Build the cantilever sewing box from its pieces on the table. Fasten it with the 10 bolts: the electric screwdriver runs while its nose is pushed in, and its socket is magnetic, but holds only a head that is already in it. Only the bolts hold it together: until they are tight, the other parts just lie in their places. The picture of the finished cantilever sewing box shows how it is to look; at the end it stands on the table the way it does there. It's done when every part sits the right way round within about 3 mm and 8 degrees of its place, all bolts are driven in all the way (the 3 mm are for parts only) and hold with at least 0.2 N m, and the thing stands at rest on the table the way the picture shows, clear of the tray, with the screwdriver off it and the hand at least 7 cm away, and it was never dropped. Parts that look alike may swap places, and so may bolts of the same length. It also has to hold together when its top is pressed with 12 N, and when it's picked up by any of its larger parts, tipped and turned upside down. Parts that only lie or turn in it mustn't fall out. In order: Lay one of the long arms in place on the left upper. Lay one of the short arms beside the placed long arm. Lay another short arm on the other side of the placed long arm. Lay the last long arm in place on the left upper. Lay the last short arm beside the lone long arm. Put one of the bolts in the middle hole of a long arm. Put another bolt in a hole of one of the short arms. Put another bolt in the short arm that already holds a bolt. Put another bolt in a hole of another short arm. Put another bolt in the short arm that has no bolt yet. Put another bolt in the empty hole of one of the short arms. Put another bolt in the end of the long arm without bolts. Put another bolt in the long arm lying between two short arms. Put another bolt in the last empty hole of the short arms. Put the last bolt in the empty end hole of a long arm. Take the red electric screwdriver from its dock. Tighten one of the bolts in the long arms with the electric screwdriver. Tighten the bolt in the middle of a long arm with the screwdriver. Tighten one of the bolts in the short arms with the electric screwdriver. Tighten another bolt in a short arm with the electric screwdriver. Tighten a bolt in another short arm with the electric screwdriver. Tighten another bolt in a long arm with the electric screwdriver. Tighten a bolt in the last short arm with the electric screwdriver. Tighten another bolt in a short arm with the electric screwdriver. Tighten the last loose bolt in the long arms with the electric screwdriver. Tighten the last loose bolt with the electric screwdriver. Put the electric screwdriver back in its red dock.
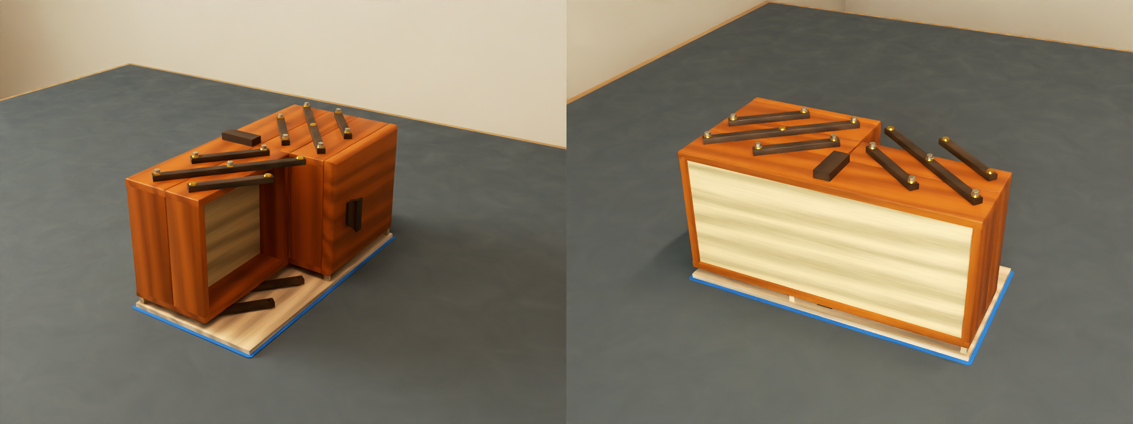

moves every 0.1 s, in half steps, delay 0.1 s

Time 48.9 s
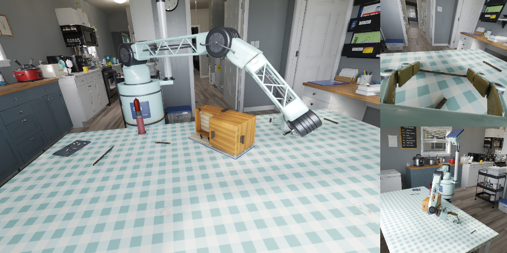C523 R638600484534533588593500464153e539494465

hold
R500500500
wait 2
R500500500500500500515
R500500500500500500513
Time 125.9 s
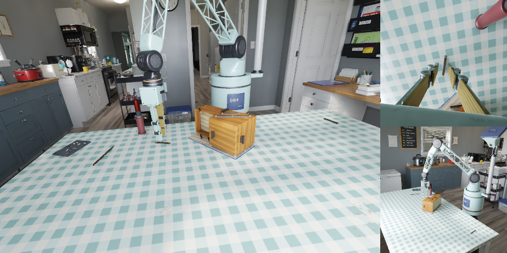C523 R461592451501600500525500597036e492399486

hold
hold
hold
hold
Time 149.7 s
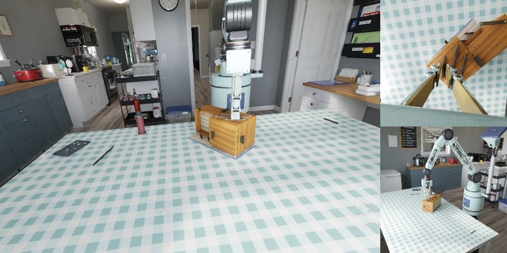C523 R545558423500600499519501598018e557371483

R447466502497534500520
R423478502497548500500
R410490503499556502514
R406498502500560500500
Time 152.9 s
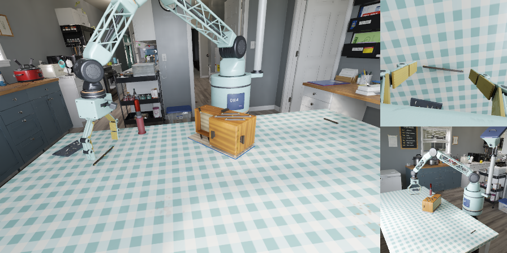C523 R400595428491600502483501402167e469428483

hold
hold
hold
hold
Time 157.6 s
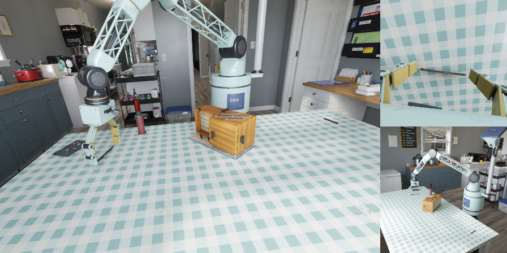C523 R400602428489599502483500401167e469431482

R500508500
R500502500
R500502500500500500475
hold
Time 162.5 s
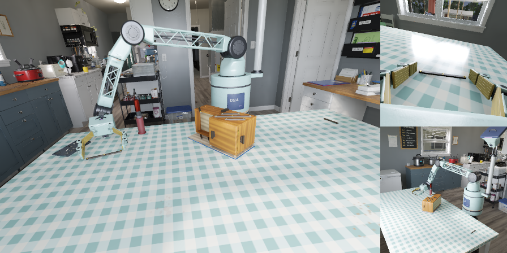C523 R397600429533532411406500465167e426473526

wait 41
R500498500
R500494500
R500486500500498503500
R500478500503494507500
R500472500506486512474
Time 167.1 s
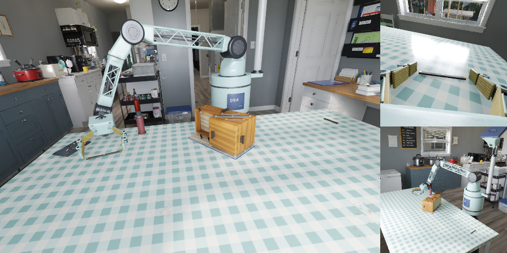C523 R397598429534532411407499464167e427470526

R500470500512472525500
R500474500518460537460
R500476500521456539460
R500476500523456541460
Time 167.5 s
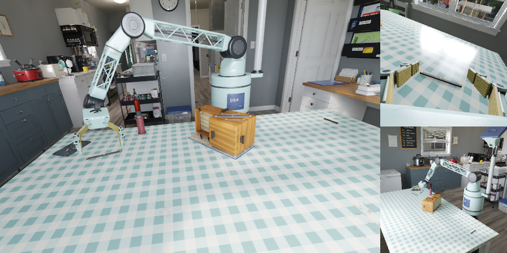C523 R397592429544547424419484444143e431460522

R498476499522456542463
R500474497522456542460
R498478499522456542470
R501476498522456542464
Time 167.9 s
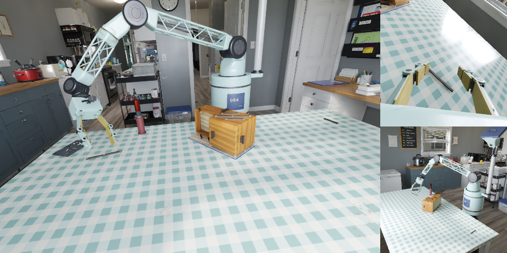C523 R397587430547571447448473419085e439449513

R500476497523456543500
R500484497523456543472
R500502497523456543500
R500518497523456543500
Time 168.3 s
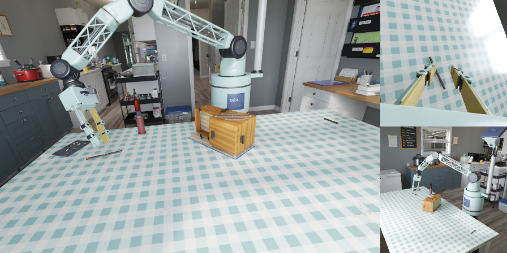C523 R397584430535589472486475404037e450437502

R500524497523456543500
R498524499523456543500
R498524499522460542500
R501522498517468534500
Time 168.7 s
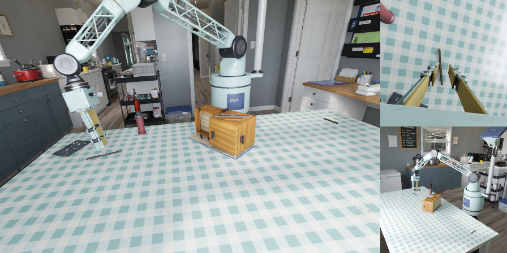C523 R396589430512599493523490403036e461431491

R501518498511482522500
R498514499
R501510498
hold
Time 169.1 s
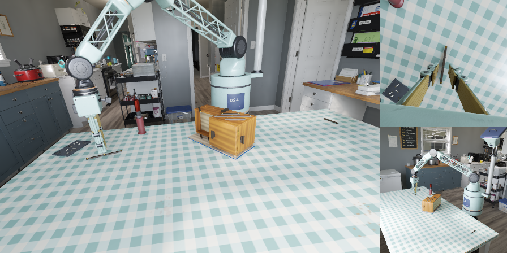C523 R396593430500600500535500406036e464430487

hold
hold
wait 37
R499502502500500500494
R499506502
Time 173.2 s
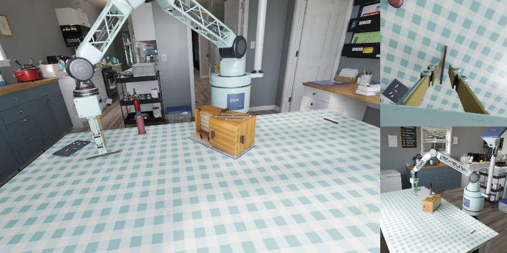C523 R396593430499600500535500406036e464430487

R499512502500500500484
R500518500
R500522500
R500520500
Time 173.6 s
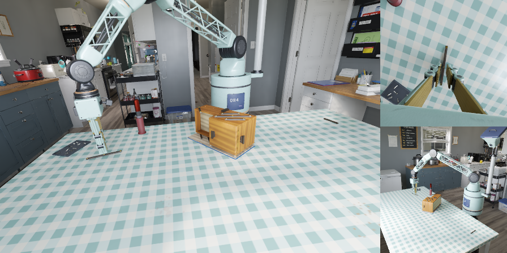C523 R396596430500600500535500406019e463432486

R500516500
R500512500
R500508500
hold
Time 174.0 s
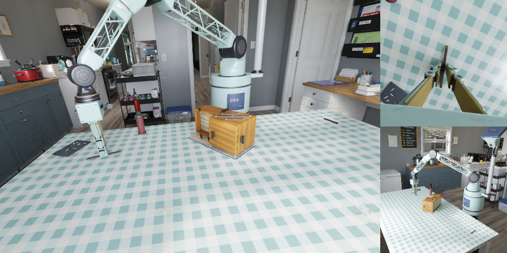C523 R396599430500600500535500406019e463434486

hold
R500500500500500500480
hold
hold
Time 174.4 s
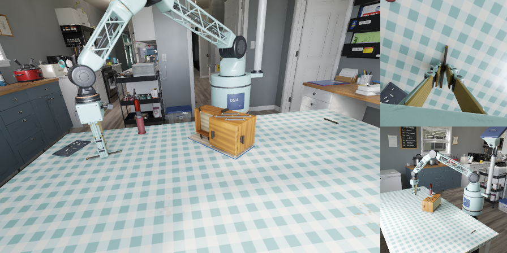C523 R396599430499600500535500406009e463434486

hold
hold
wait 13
R500498500
R500492500
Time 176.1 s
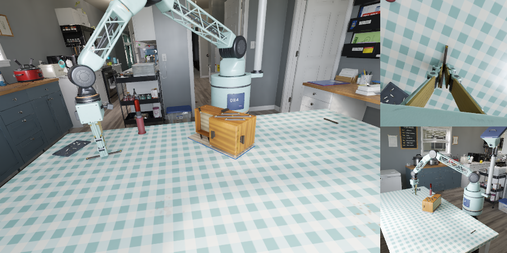C523 R396599430499600500535500406008e463434486

R500484500
R500474500500502500500
R509460501501510498500
R524446504501518498500
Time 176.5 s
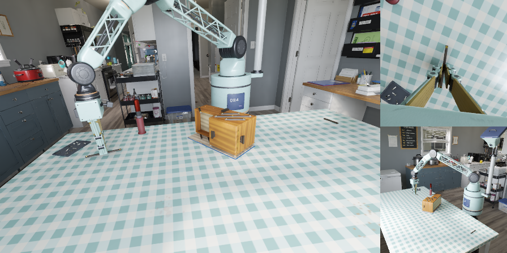C523 R396595430499600500533500406008e464430487

R545440509500526500500
R567442516501534498500
R582446519502538497500
R587450522502538497500
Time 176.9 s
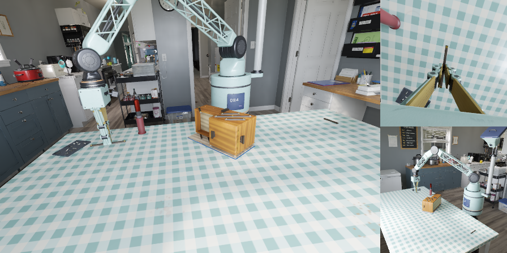C523 R408582433498600499511499401008e474413490

R587456522502538497500
R589458523503538495500
R592462523502538494500
R593464524502540494500
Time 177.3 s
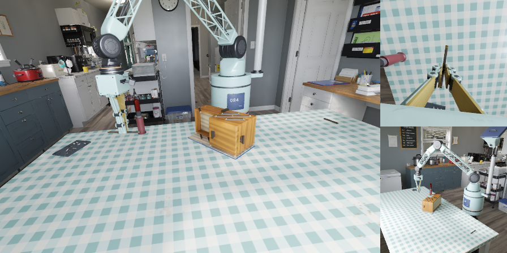C523 R430572438498600499478499403008e486397493

R595464525503540495500
R594466522503538495500
R593468524502538497500
R593470524501540496500
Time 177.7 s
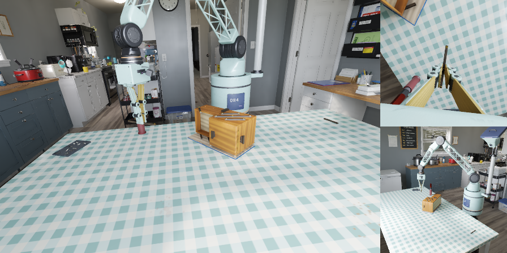C523 R448565443498600499453498412008e500384497

R594472522501540496500
R597472522503538495500
R597474522503538495500
R596476524502540494500
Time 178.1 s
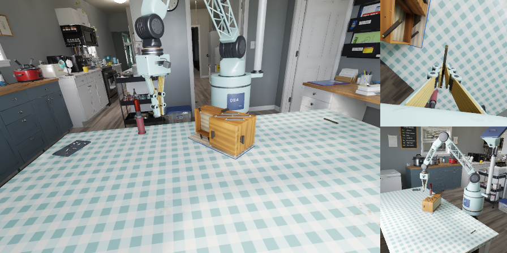C523 R469558448498600500429498430008e513374500

R596478524501540496500
R597480522501538496500
R599484523501538496500
R598486525502540494500
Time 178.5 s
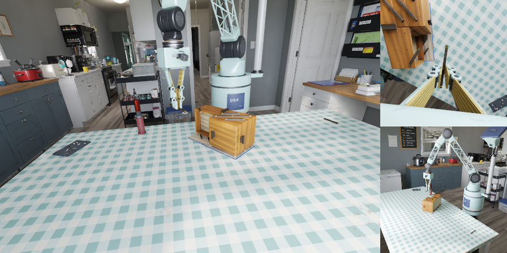C523 R490554454498600499411498455008e526366504

R598492525502540494500
R598500525502538497500
R590512522502534497500
R573522517501528496500
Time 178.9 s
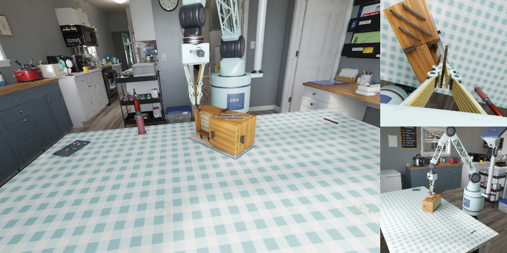C523 R511553459498600500401498483008e538361505

R546530511501518496500
R521532505502508494500
R506526499501504496500
R501518498
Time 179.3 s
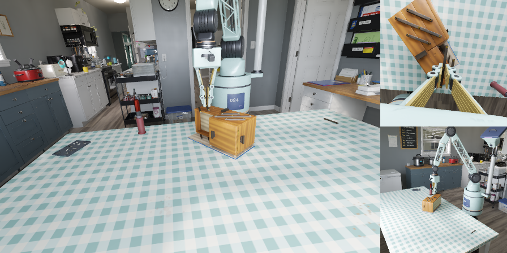C523 R520559462499600501400500495008e538364500

R500510500
hold
hold
hold
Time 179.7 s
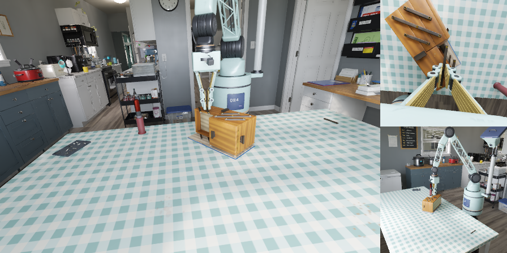C523 R520561462500600501400500496008e538365499

hold
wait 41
R500502500
hold
R503504500
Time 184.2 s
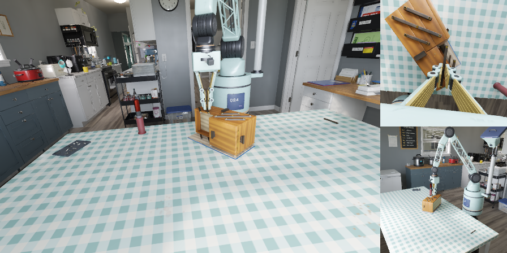C523 R520561461500600501400500496008e538365498

hold
R500502500
hold
hold
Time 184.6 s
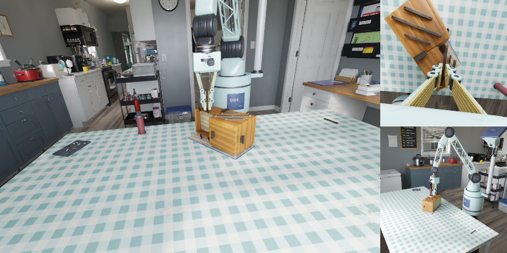C523 R520561461500600501400500496008e538366498

hold
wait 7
R500502500
R500508500
R500508500
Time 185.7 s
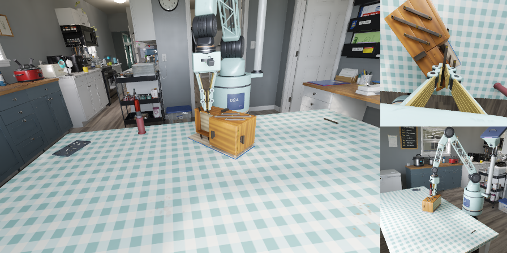C523 R520562461500600501400500496008e537366497

R500504500
R500502500
hold
hold
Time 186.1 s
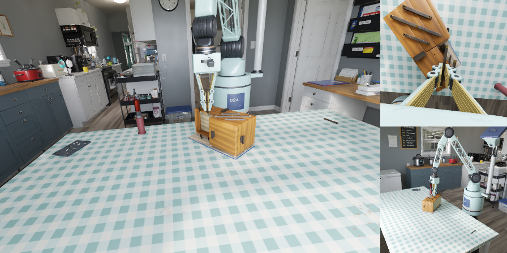C523 R520562461500600501400500496008e537366497

hold
hold
R500502500500500500514
R500502500500500500509
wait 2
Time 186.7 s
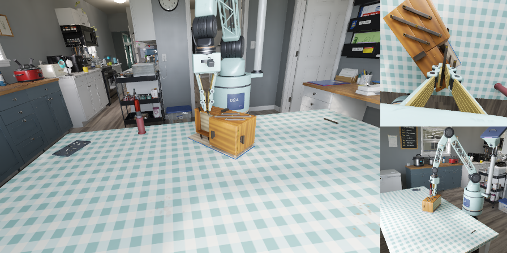C523 R520562461500600501400500496016e537366497

hold
hold
hold
hold
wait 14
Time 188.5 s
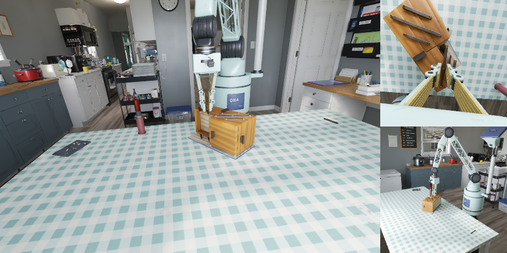C523 R520562461500600501400500496017e537366497

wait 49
R500498500
R500494500
R500486500
R500474500
R513466502500496500500
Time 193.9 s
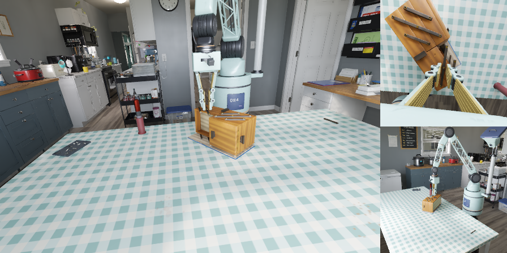C523 R520559462500600501400500496017e538364500

R535466505500490500500
R560470508500484500509
R582478512502478501500
R597486512502474501515
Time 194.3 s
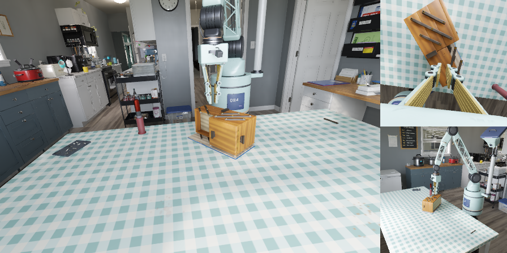C523 R532553463499600500401499484017e549359505

R604492515501474498500
R603494517502474497507
R602500515502472497500
R604504515502472497507
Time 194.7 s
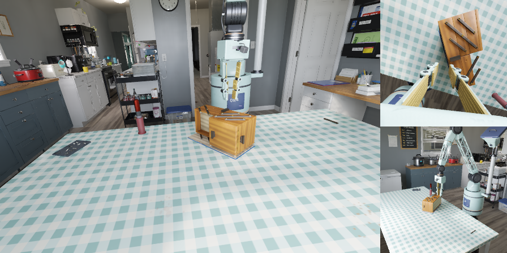C523 R555551467497600501407497464038e565356506

R603506517501472496500
R602506515501472496506
R602508515503474495500
R604510515503474495506
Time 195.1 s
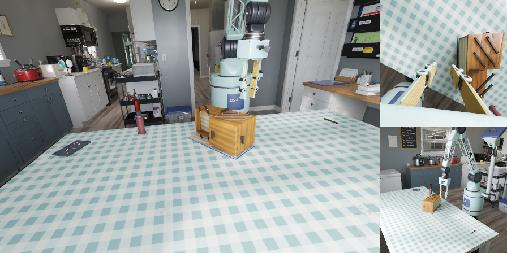C523 R580552470495600501418496443055e580355506

R604512515502472494500
R603512517502472494507
R602512518503474495500
R603514517503474495506
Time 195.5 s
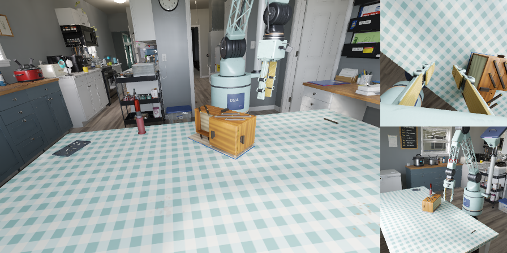C523 R600554473494600501430496429063e596357506

R603516517503472495500
R603518517502472494506
R603520517502472494500
R603520517502474497506
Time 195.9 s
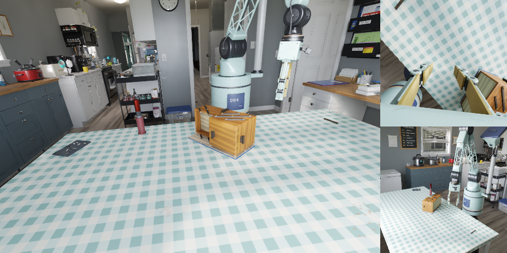C523 R622557476494600500446497416074e613360507

R603522517503474495500
R603522517503472495507
R600524514503472495500
R602524515502472494508
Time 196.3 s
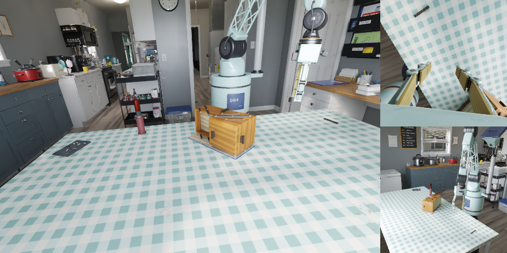C523 R644562480492600500465497406087e630365508

R599526516502474494500
R599526516502474497500
R599528516502472497500
R602530515502472497500
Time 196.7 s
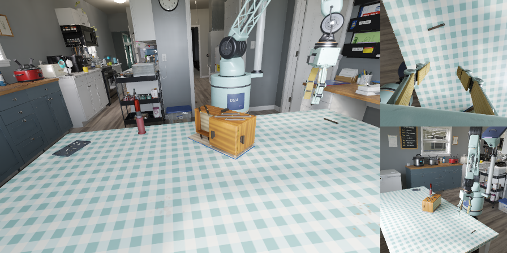C523 R666567483492600499485498401095e647371511

R599534516502474497500
R598538513502474497500
R597540512502472494500
R592548511502472494500
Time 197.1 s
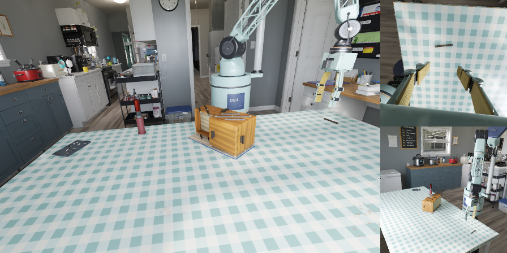C523 R690576487492600499509499400095e663380513

R585558511501474496500
R569562510501478496500
R543560506501484496500
R519548501501492496500
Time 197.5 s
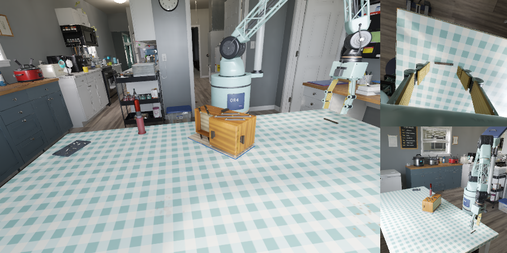C523 R702587488491600498523500403095e677392512

R506534499
R500518500
hold
hold
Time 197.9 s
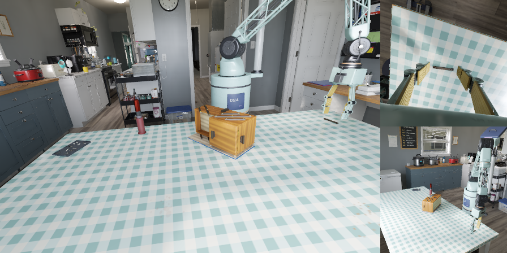C523 R702592488493600498524500403095e679395510

hold
hold
hold
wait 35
R502506501
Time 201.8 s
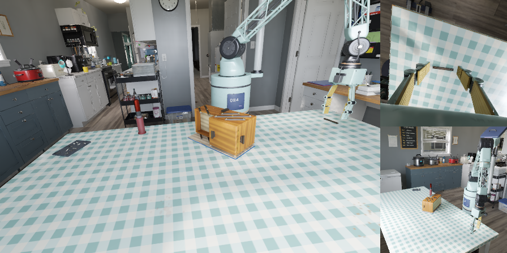C523 R702592488493600498523500403095e679395510

R502512501
R502520501
R500524500
R501522498
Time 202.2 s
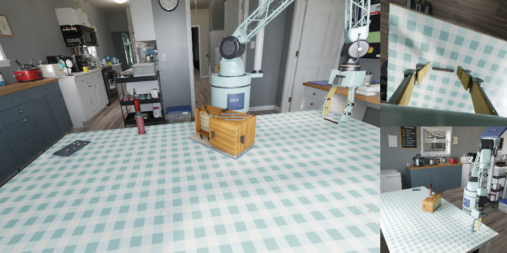C523 R702596489493600499523500403095e681398509

R501518498500498500500
R500512500
R500506500
hold
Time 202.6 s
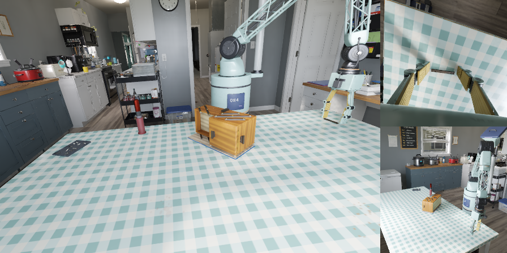C523 R702599488493600499524500403095e683401508

R500500500
R500500500500500500475
hold
hold
hold
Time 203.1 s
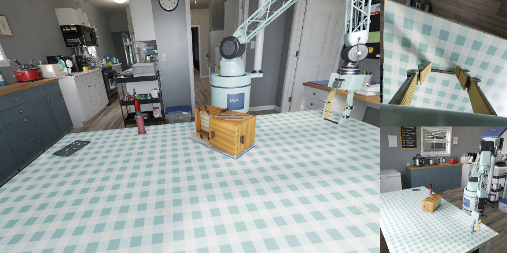C523 R703599488493600499524500403081e683401508

hold
hold
hold
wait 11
R500498500502498501500
